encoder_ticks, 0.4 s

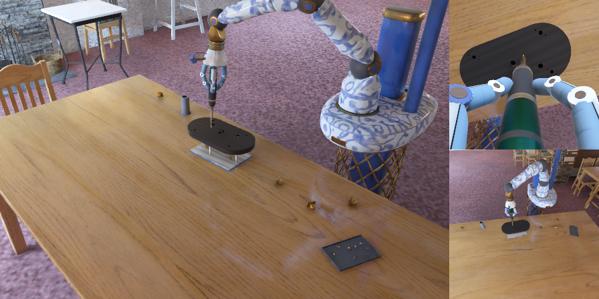R joints 26 40 -38 82 -149 -64 -115, 424 -408 288, 10 -1 -99, -71 -70 -6, 22, tips 0 -23 146, 16 9 146, -14 8 146. Torso joints 596. Base. Camera 1389 662 933, -58 -61 -54, -72 69 0
2339,2502,1613,2983,357,1321,744,22,0,-23,146,16,9,146,-14,8,146,596,0,0,2048

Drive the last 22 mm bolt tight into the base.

2378,2559,1573,2923,375,1274,729,7,1,7,128,-18,-15,114,17,-10,122,595,0,0,2048
